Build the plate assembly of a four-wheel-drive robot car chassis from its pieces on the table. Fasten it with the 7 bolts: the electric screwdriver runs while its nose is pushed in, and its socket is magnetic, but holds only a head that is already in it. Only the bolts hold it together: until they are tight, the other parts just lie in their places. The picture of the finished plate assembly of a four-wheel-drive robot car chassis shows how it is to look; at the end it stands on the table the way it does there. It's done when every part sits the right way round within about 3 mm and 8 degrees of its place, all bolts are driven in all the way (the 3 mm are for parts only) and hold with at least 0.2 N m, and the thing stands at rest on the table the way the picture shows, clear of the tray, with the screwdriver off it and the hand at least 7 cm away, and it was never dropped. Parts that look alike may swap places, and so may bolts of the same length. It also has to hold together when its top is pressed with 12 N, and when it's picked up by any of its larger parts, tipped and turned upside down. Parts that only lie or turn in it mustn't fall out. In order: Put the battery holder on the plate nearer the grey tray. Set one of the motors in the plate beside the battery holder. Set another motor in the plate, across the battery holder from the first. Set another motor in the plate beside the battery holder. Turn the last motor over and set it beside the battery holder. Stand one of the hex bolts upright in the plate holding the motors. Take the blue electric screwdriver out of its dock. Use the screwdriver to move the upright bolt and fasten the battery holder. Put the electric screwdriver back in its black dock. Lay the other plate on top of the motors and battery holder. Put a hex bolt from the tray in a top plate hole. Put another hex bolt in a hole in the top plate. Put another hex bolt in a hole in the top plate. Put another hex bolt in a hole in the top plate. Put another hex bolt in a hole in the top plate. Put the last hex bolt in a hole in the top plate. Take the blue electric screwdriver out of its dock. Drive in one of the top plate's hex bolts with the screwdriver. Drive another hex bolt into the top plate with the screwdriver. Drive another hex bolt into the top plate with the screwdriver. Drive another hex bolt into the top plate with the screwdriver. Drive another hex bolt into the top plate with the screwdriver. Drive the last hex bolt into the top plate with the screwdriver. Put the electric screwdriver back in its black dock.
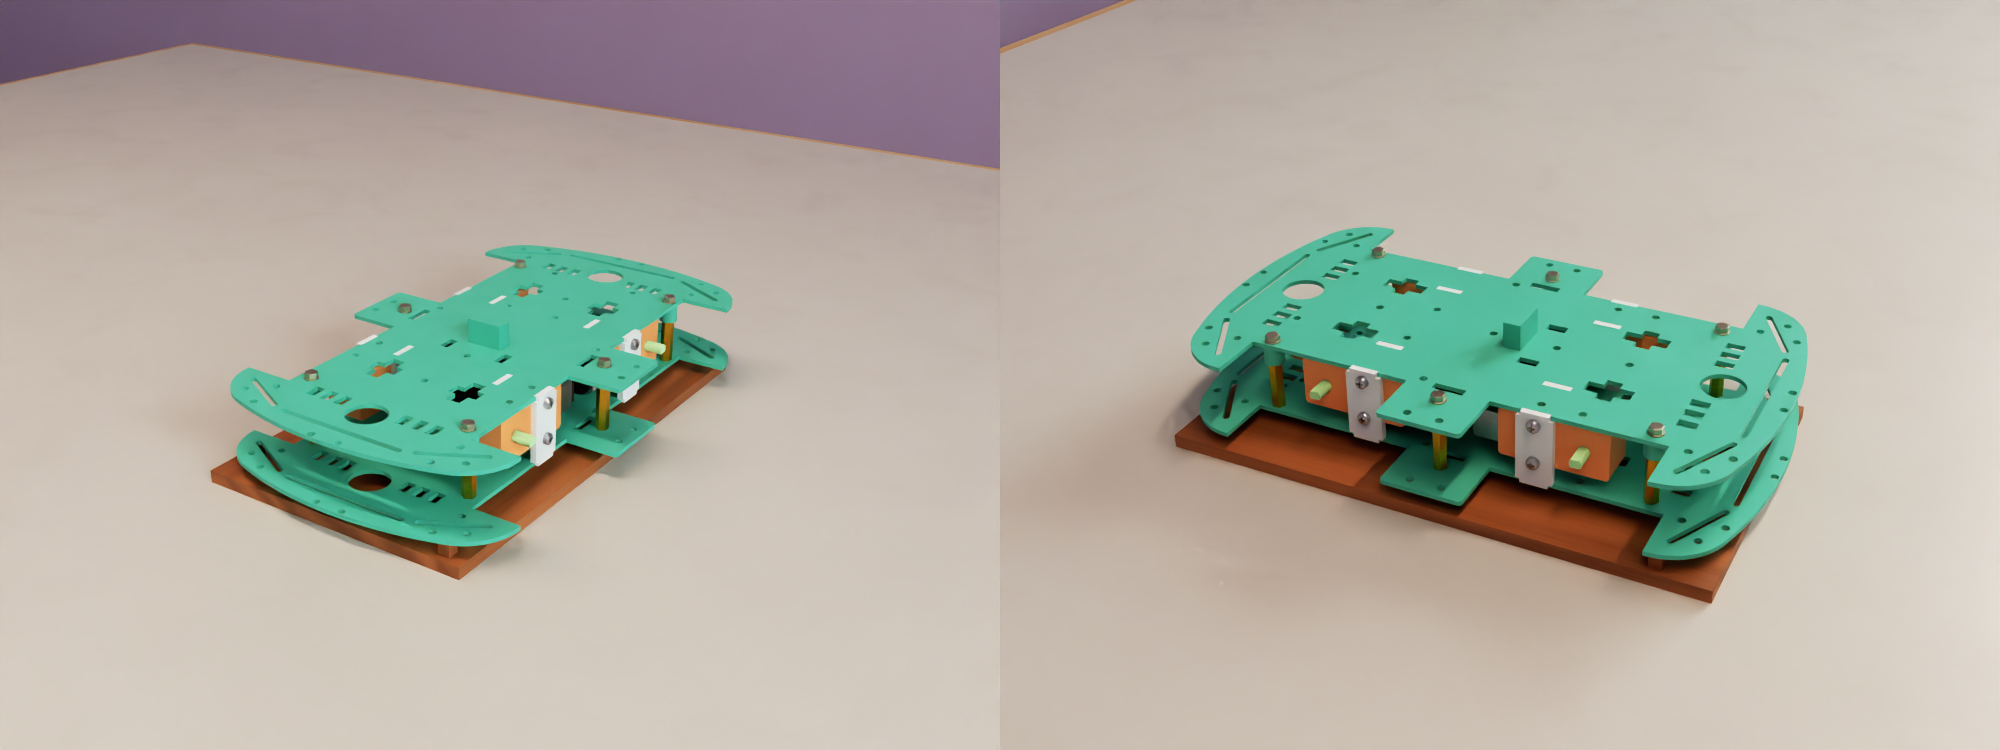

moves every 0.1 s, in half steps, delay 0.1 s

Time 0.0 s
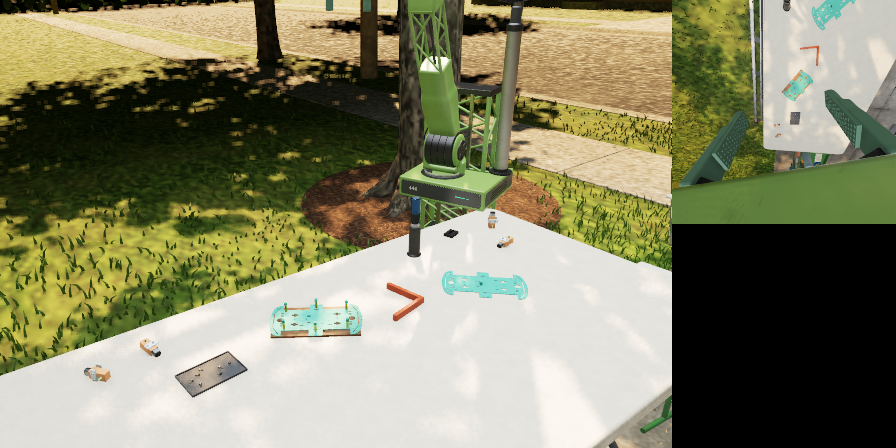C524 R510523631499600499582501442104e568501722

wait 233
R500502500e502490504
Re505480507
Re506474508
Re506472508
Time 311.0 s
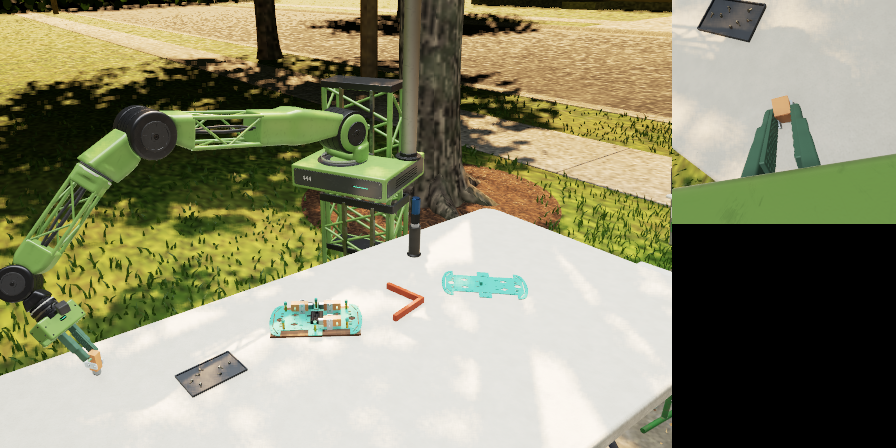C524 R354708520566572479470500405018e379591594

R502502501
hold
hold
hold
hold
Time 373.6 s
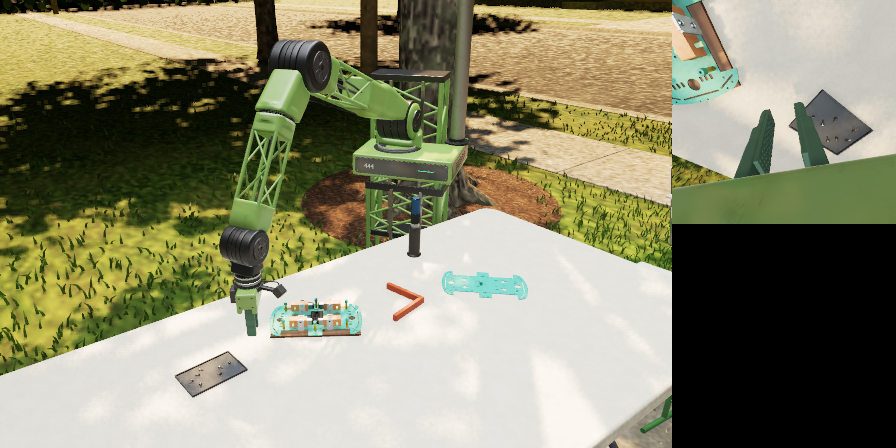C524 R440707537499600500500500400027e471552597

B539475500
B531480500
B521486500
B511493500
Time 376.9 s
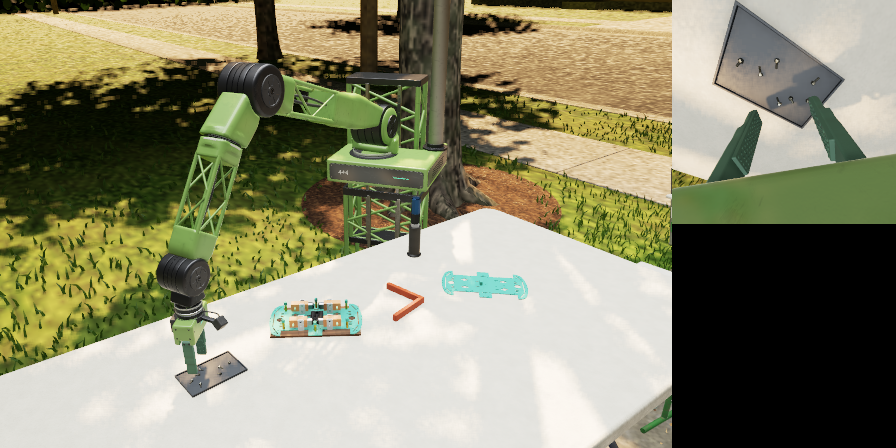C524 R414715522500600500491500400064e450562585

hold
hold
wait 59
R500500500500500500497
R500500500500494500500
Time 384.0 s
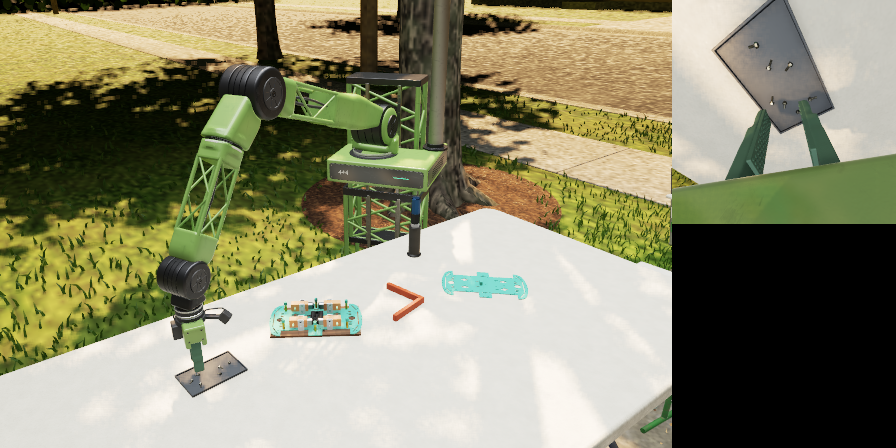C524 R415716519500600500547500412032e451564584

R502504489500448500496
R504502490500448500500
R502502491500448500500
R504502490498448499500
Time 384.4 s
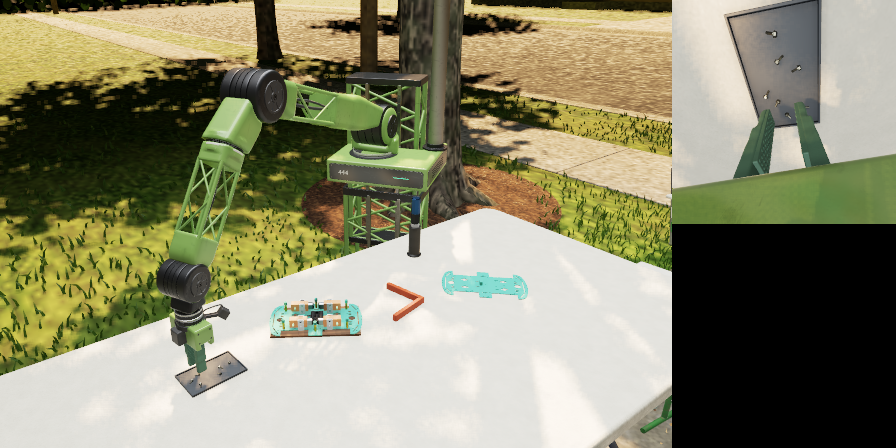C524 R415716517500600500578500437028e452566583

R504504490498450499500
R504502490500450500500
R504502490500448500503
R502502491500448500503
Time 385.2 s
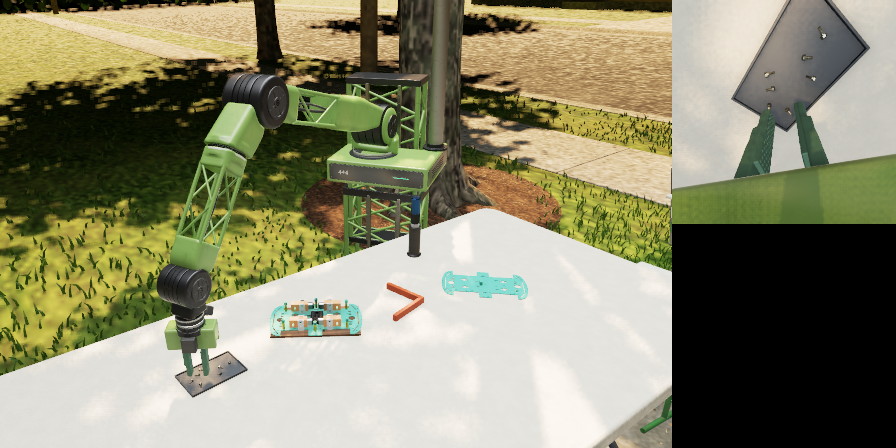C524 R417717513500600500599500512026e454568581

R501502493500462500500
R501502496500474500500
R503500497500484500500
hold
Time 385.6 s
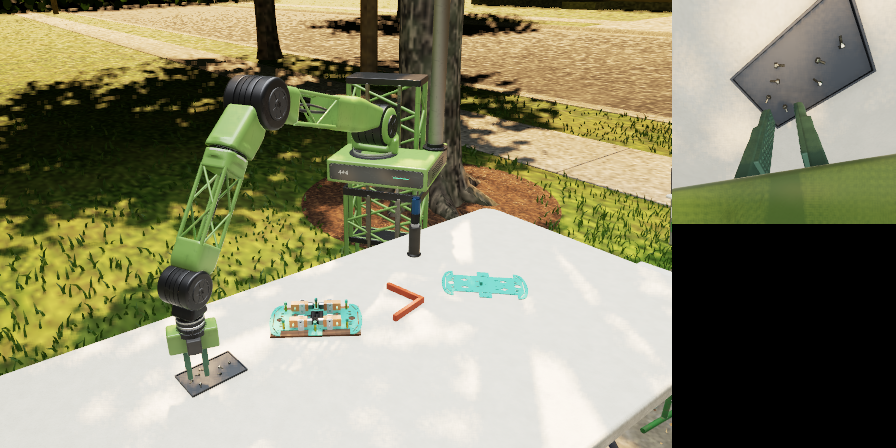C524 R417717512500600500595500532026e454569581

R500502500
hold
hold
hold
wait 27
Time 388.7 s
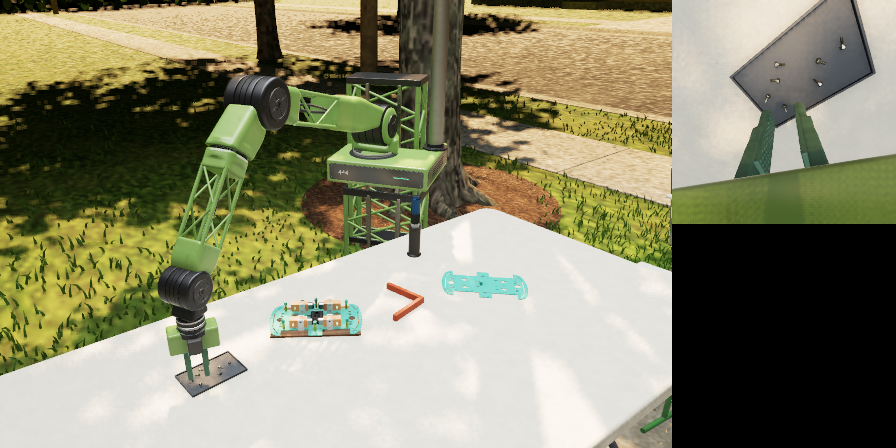C524 R417717511500600500594500533026e454569580

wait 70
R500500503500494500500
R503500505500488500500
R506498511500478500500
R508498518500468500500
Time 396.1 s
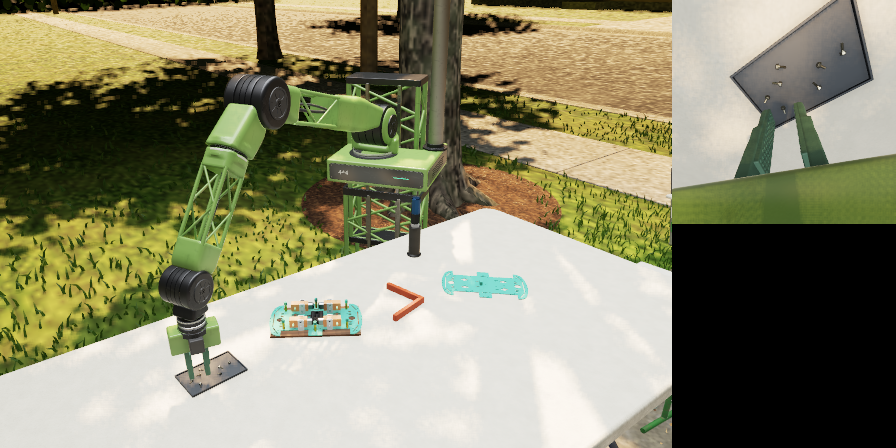C524 R418718513500600500591500542026e454568581

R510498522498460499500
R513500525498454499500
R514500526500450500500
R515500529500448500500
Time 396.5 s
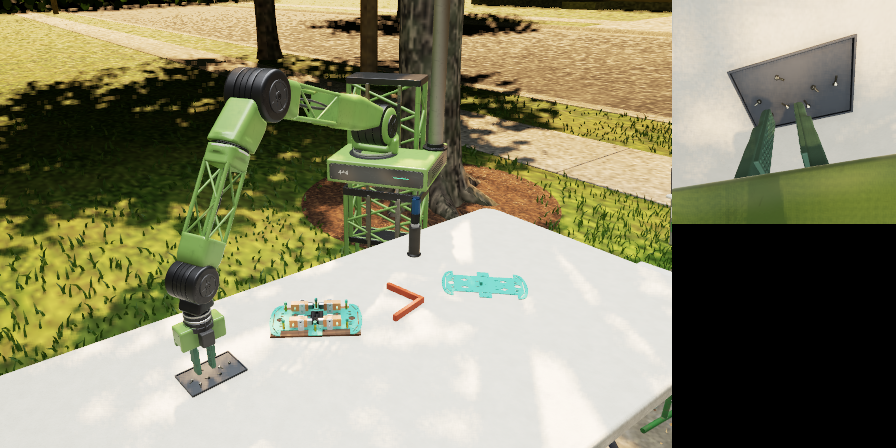C524 R421717518500600499571500571026e455564582

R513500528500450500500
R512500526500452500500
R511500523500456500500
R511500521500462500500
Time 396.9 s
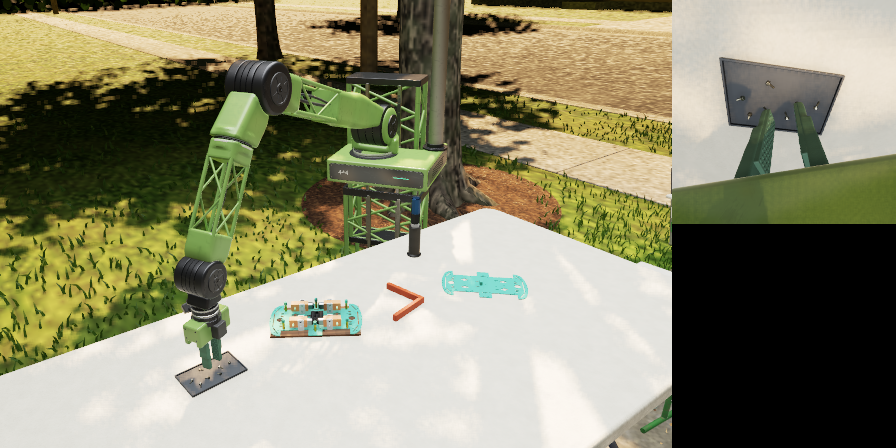C524 R424717524500600499540501592026e455560583

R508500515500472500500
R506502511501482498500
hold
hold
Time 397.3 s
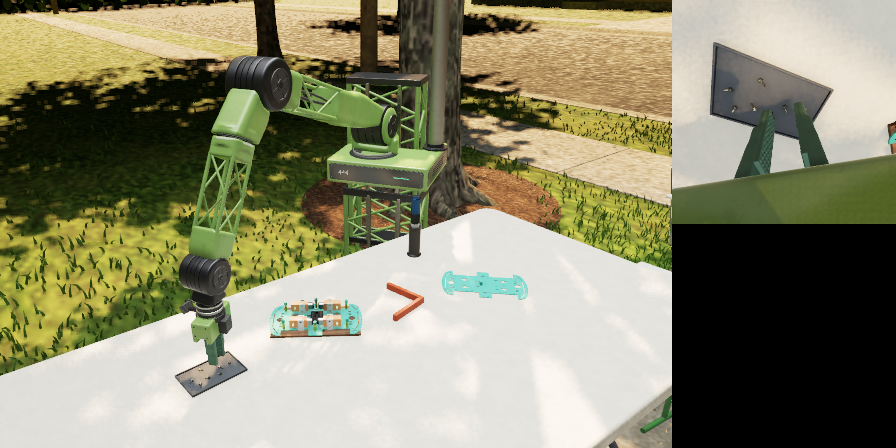C524 R425718527501600500526500597026e456559584

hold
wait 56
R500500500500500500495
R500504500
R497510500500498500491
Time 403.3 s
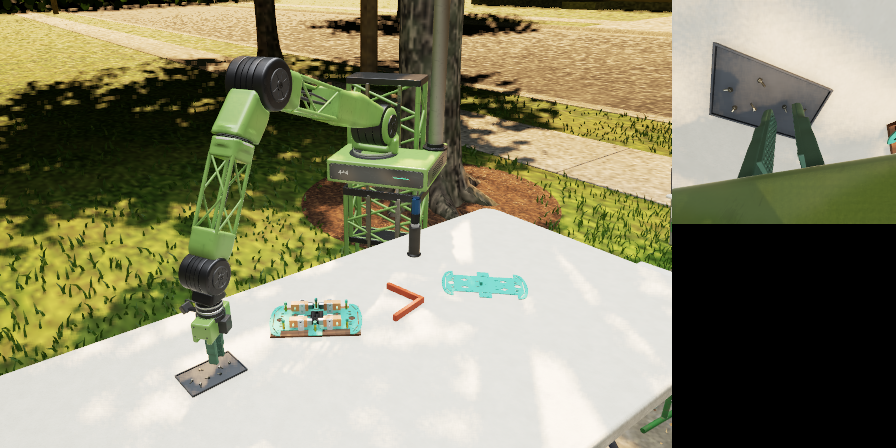C524 R425718527501600500526500597021e456559584

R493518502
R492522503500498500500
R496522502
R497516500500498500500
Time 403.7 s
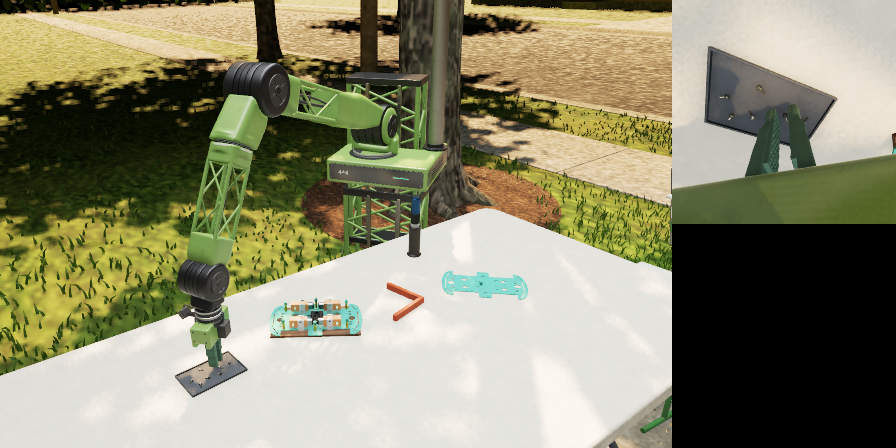C524 R424722527501600500525500597013e454563583

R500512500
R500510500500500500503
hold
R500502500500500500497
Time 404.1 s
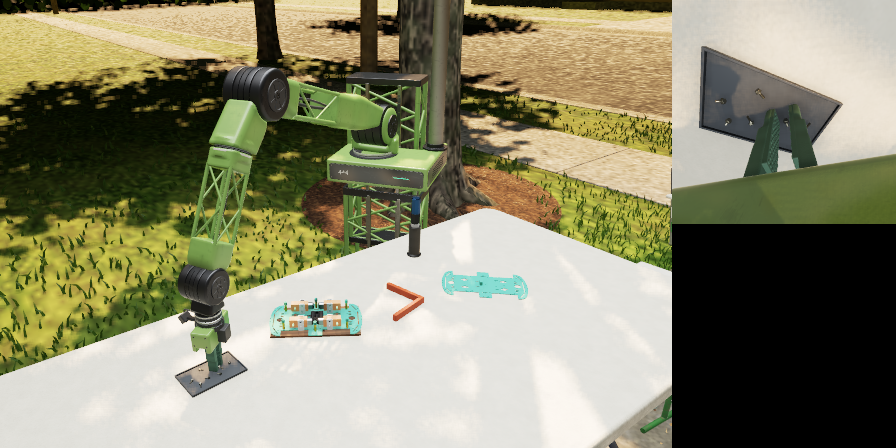C524 R424724527501600500524500597016e454564582

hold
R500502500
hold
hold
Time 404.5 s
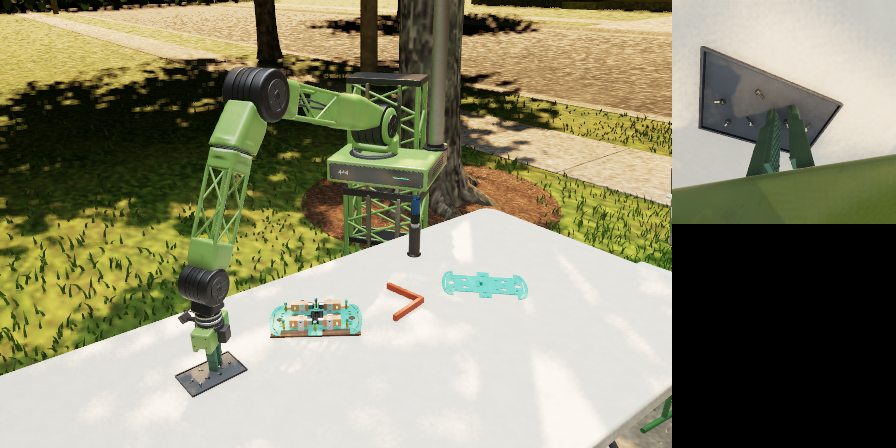C524 R424725527501600500524500597012e454565582

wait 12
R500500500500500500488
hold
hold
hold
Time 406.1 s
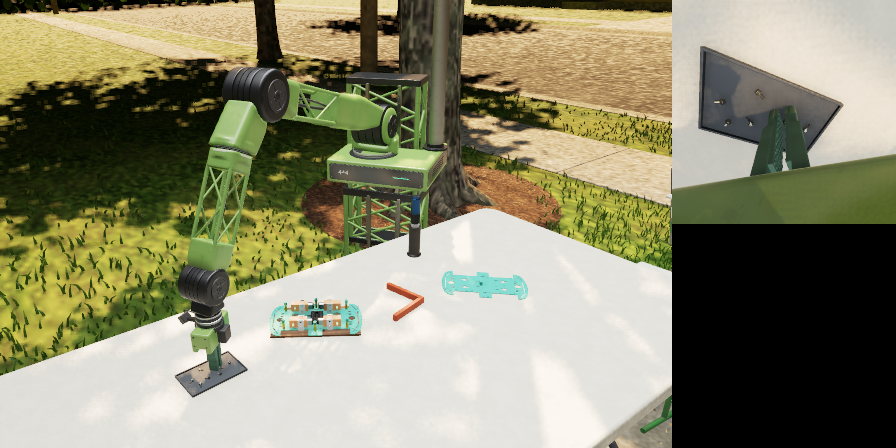C524 R424725527501600500524500597006e454565582

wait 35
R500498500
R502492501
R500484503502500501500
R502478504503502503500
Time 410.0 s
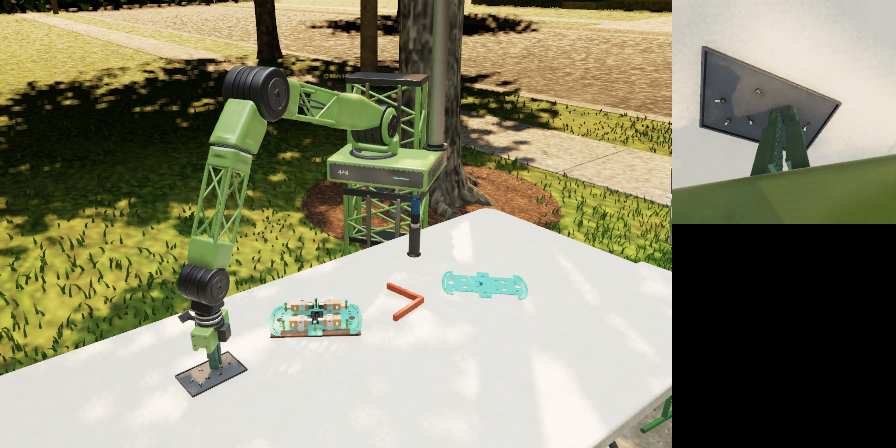C524 R424723527500600500524500597006e454563583

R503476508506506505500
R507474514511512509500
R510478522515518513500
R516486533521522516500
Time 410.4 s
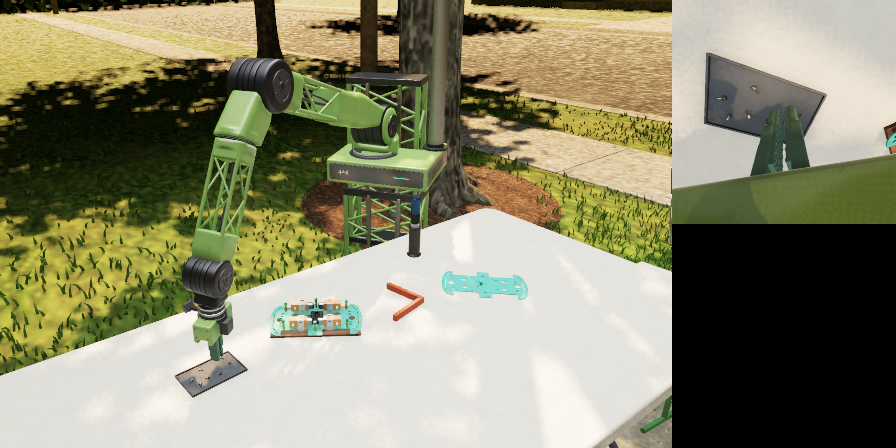C524 R425718530494600508533494594006e458558582

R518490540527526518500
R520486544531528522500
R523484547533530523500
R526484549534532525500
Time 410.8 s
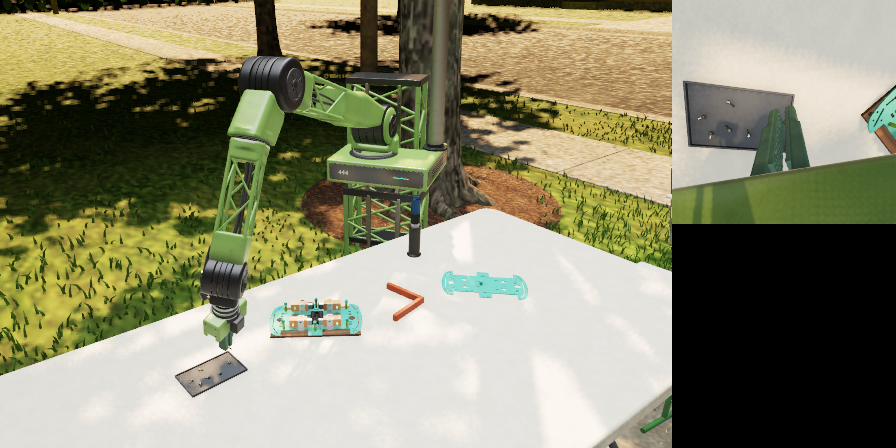C524 R430715540484594531554482582006e466559579

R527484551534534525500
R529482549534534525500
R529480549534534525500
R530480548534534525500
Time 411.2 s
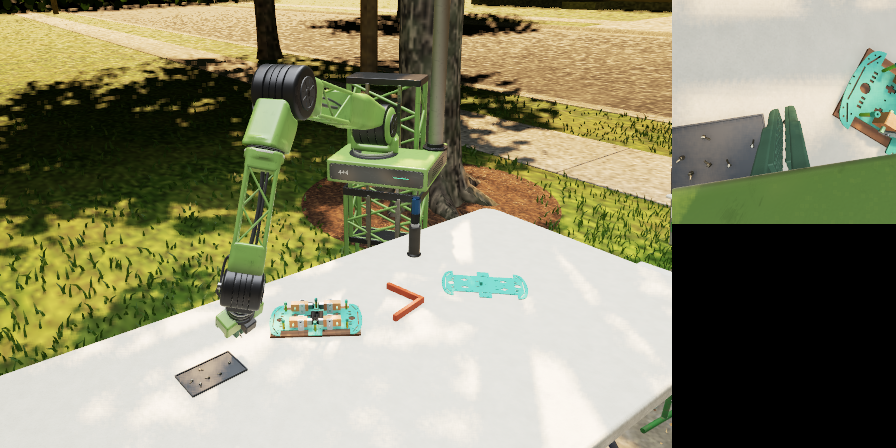C524 R436711551479580557576477560006e472564574

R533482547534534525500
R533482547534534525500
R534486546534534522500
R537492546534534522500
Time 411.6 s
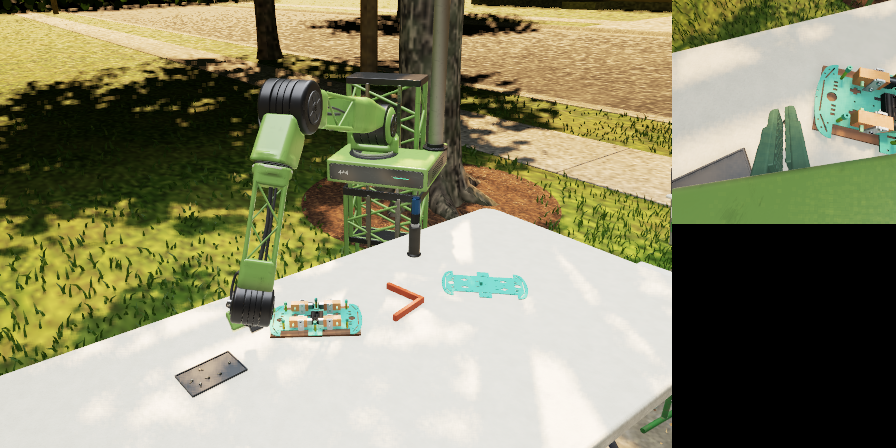C524 R443707561484559579593481533006e475572570

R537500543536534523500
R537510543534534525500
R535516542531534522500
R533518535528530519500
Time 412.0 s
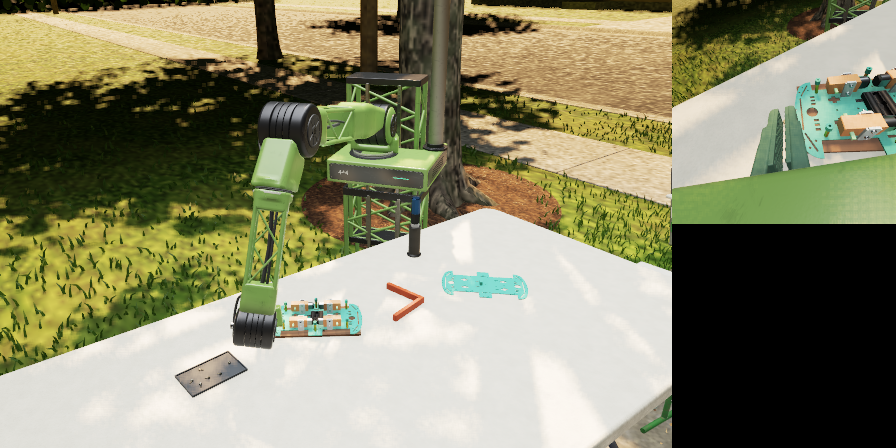C524 R451708570497536593600495505006e473586567

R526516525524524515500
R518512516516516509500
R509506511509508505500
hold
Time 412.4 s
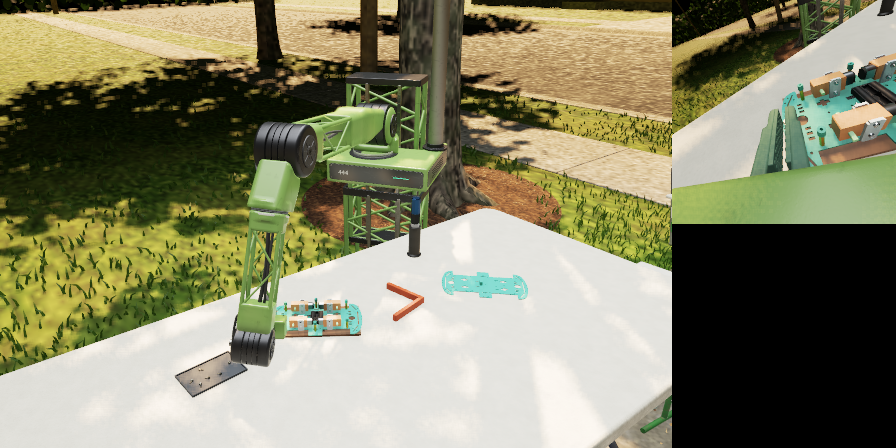C524 R455711574507525597600503492006e471594566

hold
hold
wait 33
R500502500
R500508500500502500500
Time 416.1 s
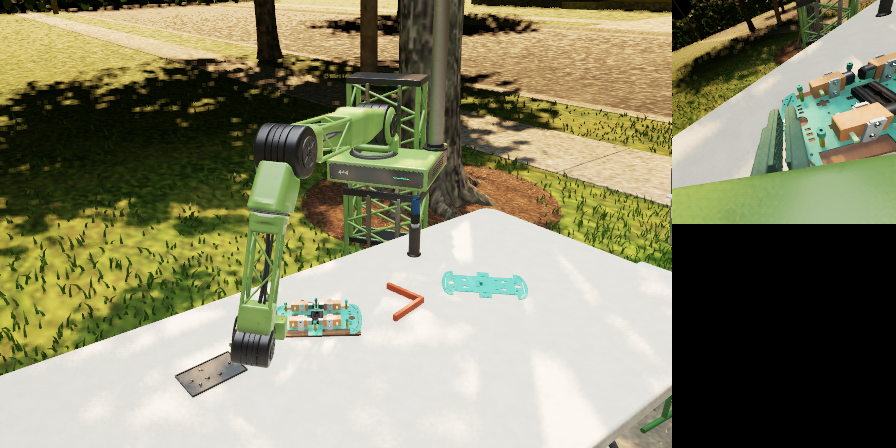C524 R455711575507524597600503492006e471595566

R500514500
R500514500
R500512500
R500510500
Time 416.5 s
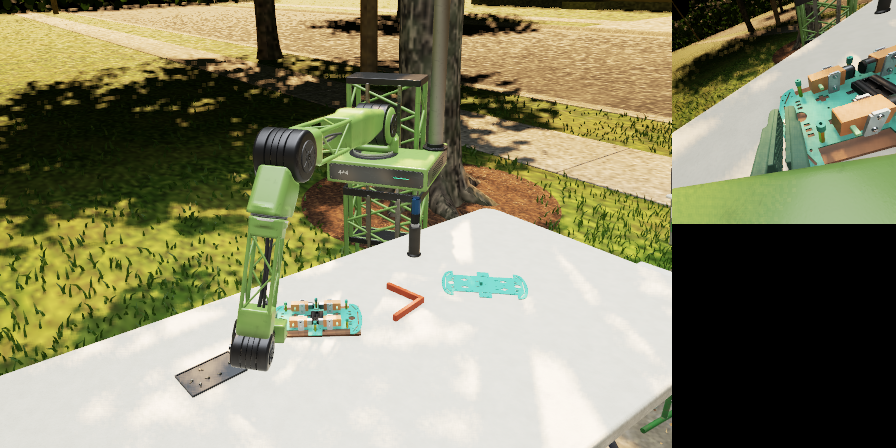C524 R455714575508524597600503491006e470598566

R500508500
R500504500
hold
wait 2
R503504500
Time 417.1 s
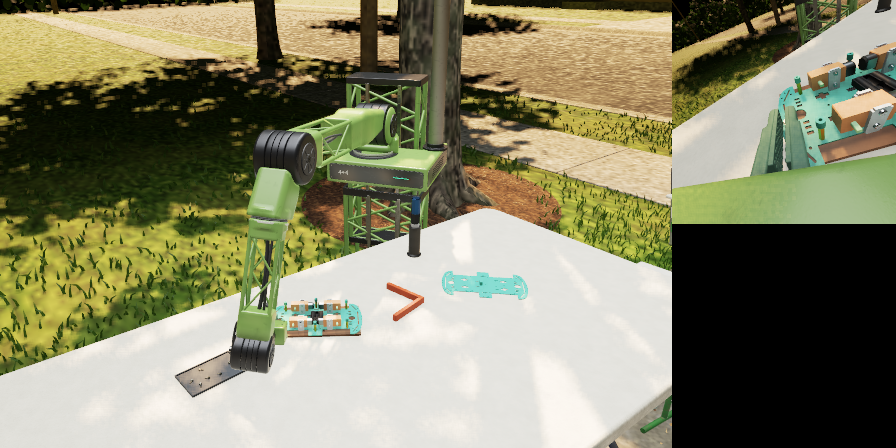C524 R455715575508524597600503491006e470599566

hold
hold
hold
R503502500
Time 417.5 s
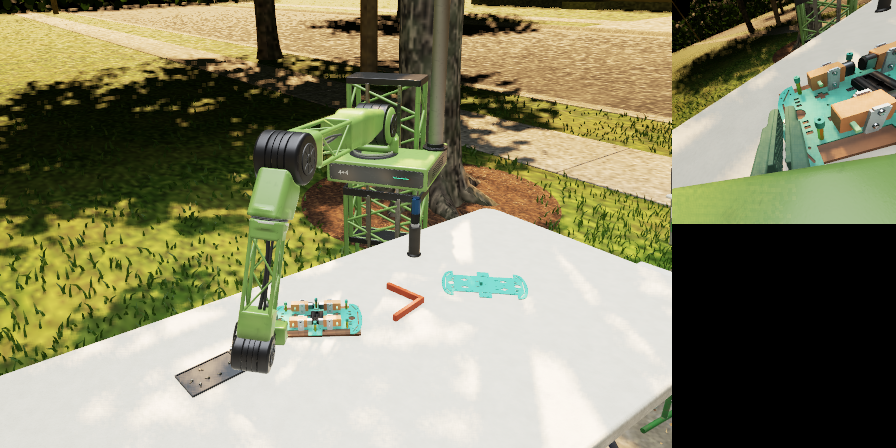C524 R455715575508524597600504491006e470599566

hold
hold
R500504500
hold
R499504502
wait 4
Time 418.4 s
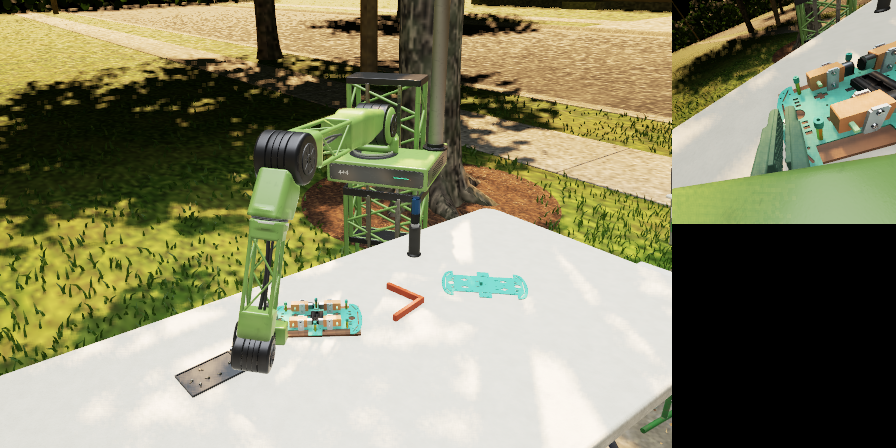C524 R455715575508524597600503491006e470599566

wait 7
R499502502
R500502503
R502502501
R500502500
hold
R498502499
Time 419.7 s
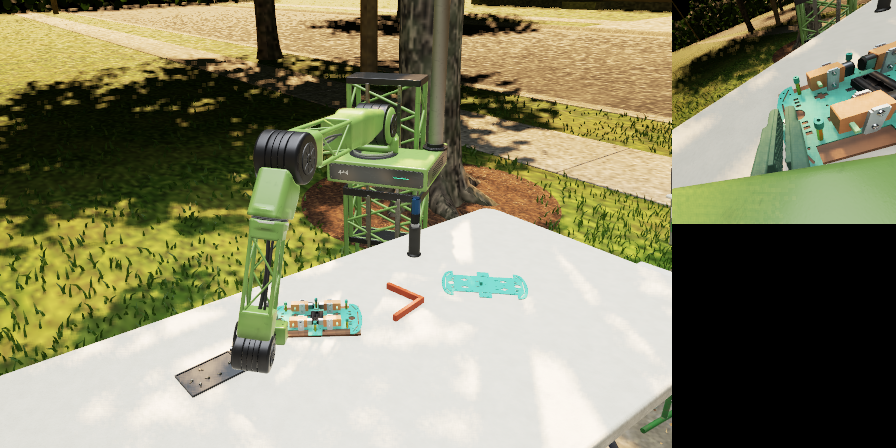C524 R455715575508524597600503491006e470599566

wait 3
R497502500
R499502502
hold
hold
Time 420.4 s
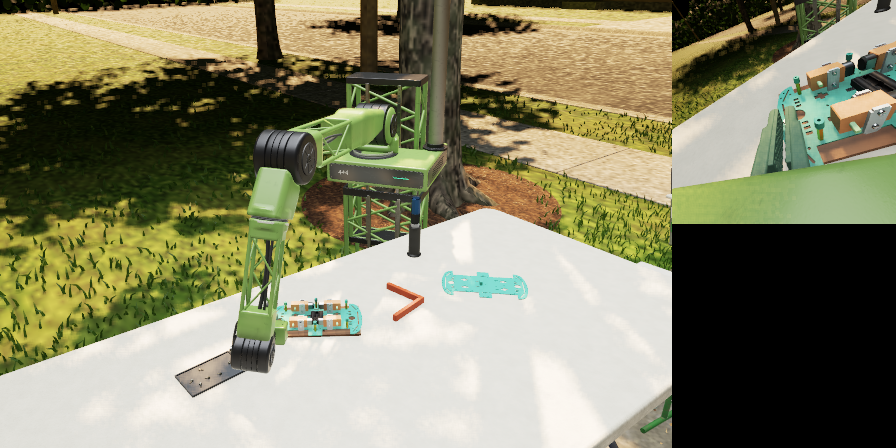C524 R455715575508524597600503491006e470599566

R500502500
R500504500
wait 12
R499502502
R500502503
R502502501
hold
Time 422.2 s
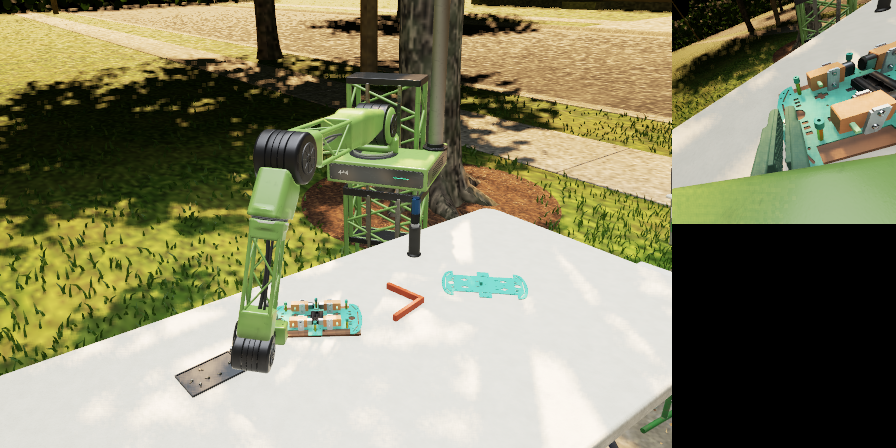C524 R455715575508524597600504491006e470598566

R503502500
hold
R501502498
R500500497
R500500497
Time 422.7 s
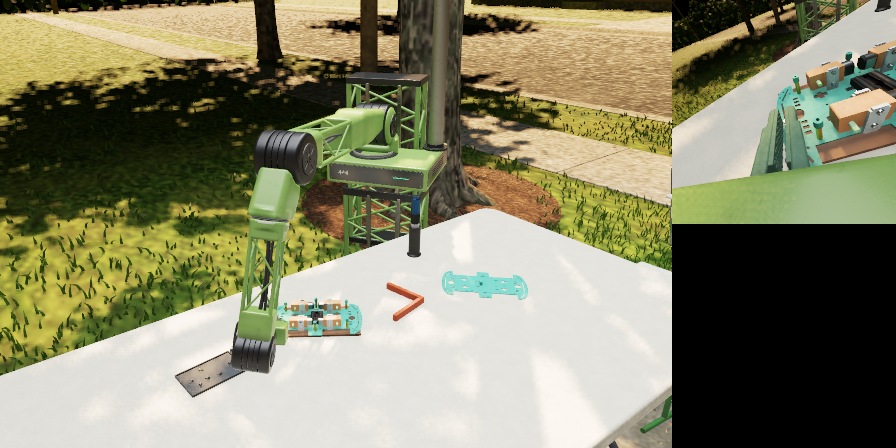C524 R455715574508524597600503491006e471599566

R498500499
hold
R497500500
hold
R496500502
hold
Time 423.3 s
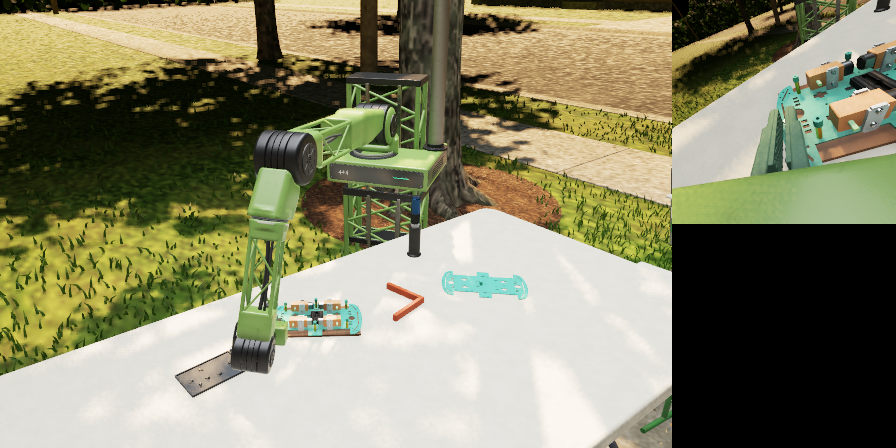C524 R455715574508524597600503491006e470599566

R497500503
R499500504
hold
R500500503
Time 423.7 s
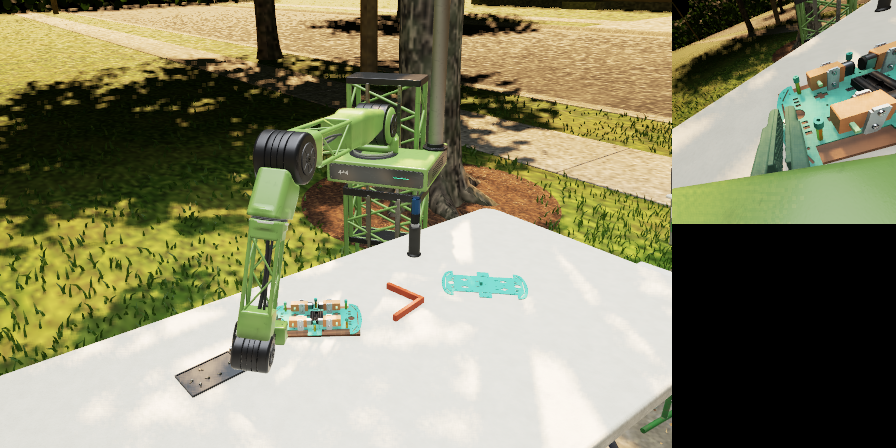C524 R455715575508524597600503491006e470598566

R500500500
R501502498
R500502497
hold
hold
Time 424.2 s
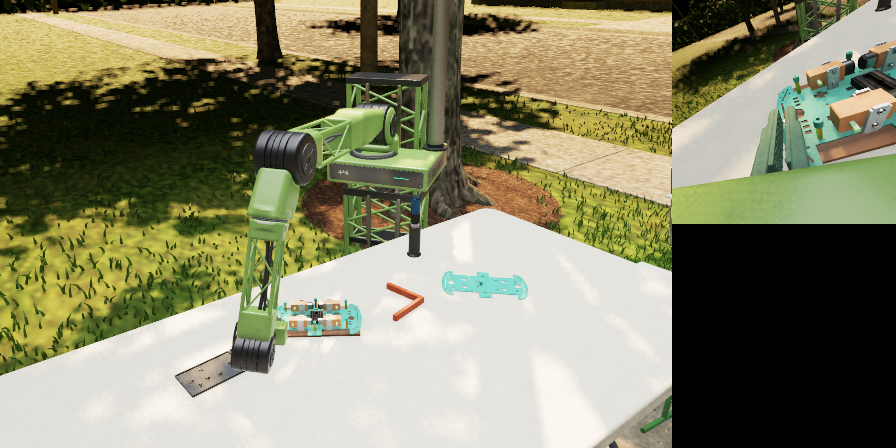C524 R455715575508524597600503491006e470599566

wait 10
R500502500
R500504500
R500504500500500500514
R500502500500500500505
hold
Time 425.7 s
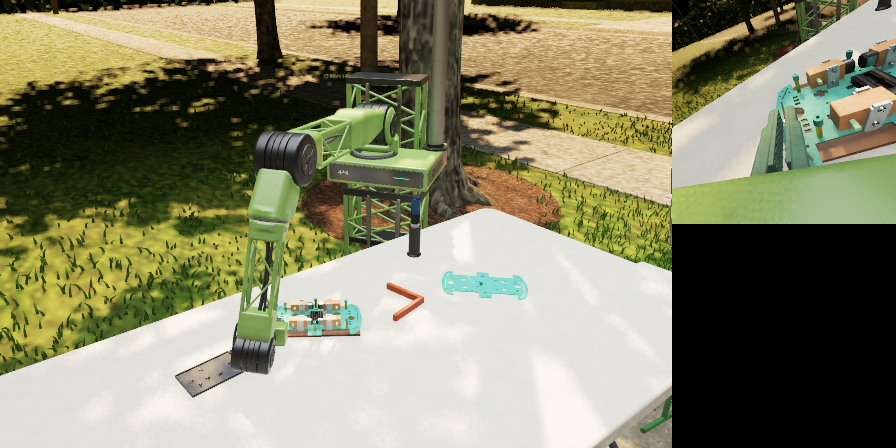C524 R455716575508524597600503491017e470599566

hold
hold
hold
hold
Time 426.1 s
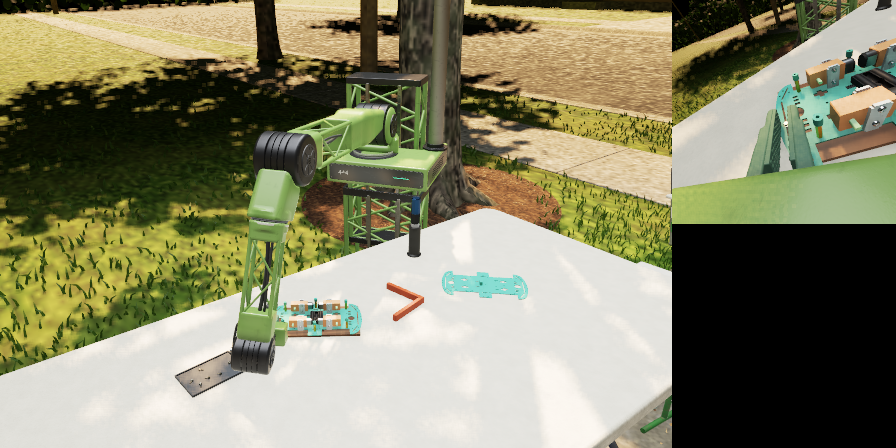C524 R455716575508524597600503491011e470599566

hold
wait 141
R500500497
R500498494
R499492489
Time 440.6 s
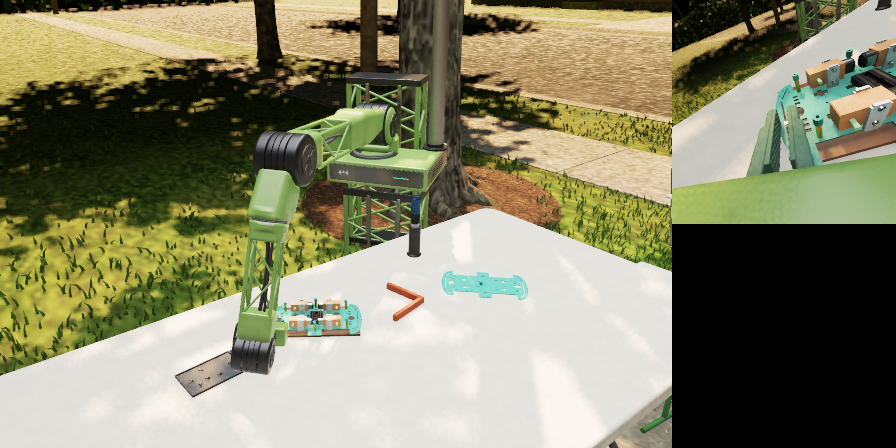C524 R455716574508524597600503491011e470600566

R497486482499500502505
R499480480496500502500
R500472482490502502511
R501464487480504504500
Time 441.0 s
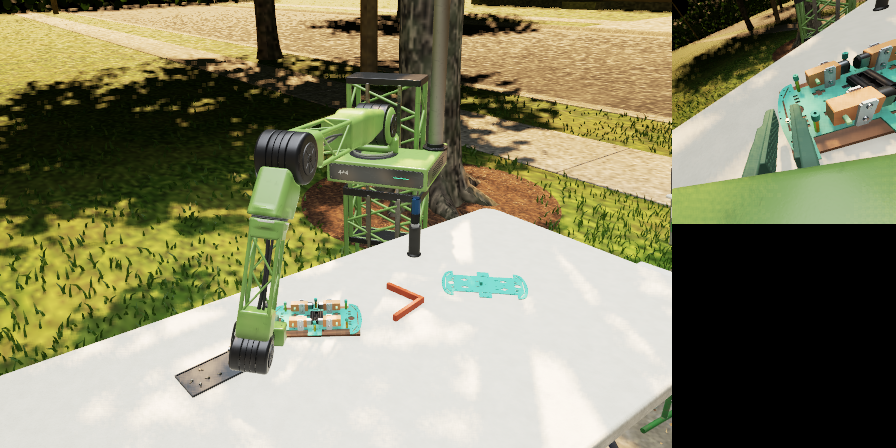C524 R455712570508527596599504491021e471595566

R502460494472506507507
R503456500465510509500
R502454501460510510507
R499450502455510511500
